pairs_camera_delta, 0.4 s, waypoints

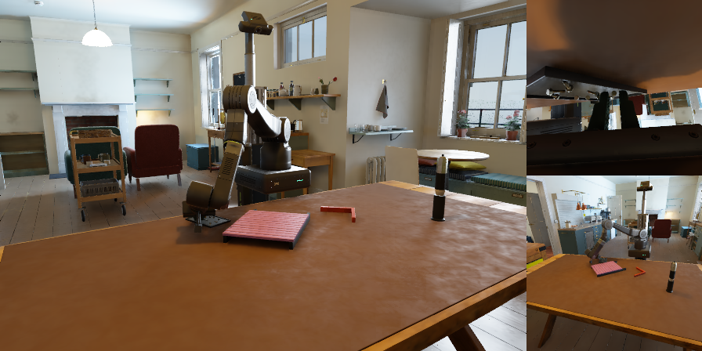R -238 154 1339, -16 42 89, -98 5 -19, 13. Base. Camera 415, -1 -98 -19

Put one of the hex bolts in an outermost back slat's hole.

position x=+0 y=+2 z=+0 rotation rx=-0.1 ry=+0.3 rz=+0.1 grip=-13 | base forward=+0 left=+0 turn_left=+0.0
